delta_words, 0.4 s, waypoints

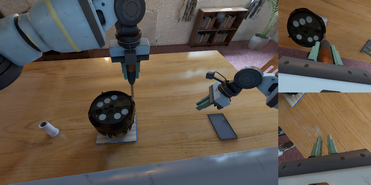R 282 457 315, -43 90 6, 37 12 92, 16. L -28 279 326, 0 100 2, 99 0 12, 30. Base. Camera 629, 0 75 66, 100 0 0

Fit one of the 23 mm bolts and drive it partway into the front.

R right 87 down 50 away 14 tipnear 4 cw 12 tipright 11 L right 1 down 3 tipaway 0 close 29 B500500500
